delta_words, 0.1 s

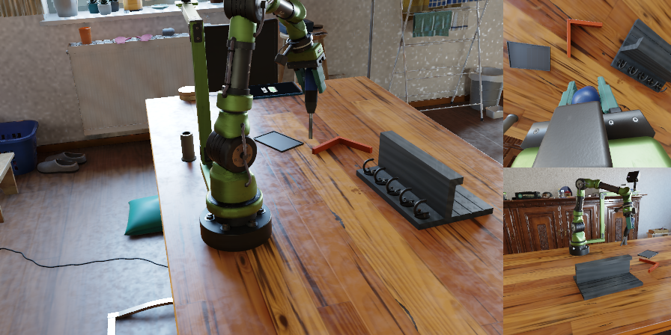R 155 449 1424, 28 95 11, 81 -18 -55, 40. Camera 1447, -2 44 90, 100 4 0

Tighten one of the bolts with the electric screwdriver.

R right 43 up 4 near 34 tipaway 7 cw 18 tipright 5 close 40
